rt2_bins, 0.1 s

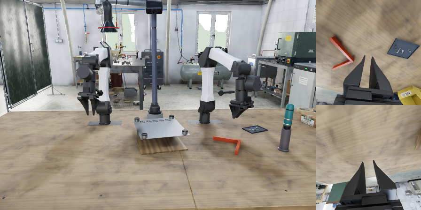R 308 -320 142, 38 -3 -92, 8 100 0, 25. L 266 408 105, 7 7 -99, -42 91 3, 18. Camera 1451 -45 502, -96 4 -27, 4 100 0

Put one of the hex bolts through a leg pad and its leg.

0 128 128 128 128 128 128 169 126 145 123 126 129 139 211
